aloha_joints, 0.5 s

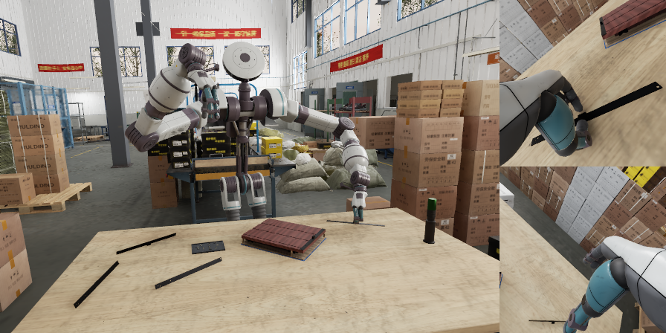R joints 68 57 -22 112 64 -105 32, 619 -386 605, 0 0 -100, 100 0 0, 119, tips 21 -13 152, 30 130 154, 6 130 155. L joints 37 72 -69 97 91 -15 -30, 531 411 2, 7 -7 -99, -80 60 -10, 9, tips 24 -38 134, 26 -79 135, 8 -54 93. Torso joints 567. Base. Camera 1761 -704 630, -91 38 -19, 39 92 -3
[0.650, 1.258, -1.211, 1.687, 1.594, -0.257, -0.516, 0.07, 0.024, -0.038, 0.134, 0.026, -0.079, 0.135, 0.008, -0.054, 0.093, 1.185, 0.994, -0.386, 1.956, 1.109, -1.838, 0.550, 1.00, 0.021, -0.013, 0.152, 0.030, 0.130, 0.154, 0.006, 0.130, 0.155, 0.567, 0.000, 0.000, 0.000]

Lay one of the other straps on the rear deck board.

[0.672, 1.257, -1.247, 1.682, 1.602, -0.247, -0.518, 0.03, 0.024, -0.042, 0.133, 0.027, -0.075, 0.136, 0.008, -0.054, 0.093, 1.180, 0.993, -0.389, 1.954, 1.107, -1.836, 0.550, 1.00, 0.021, -0.013, 0.152, 0.030, 0.130, 0.154, 0.006, 0.130, 0.155, 0.568, 0.000, 0.000, 0.000]
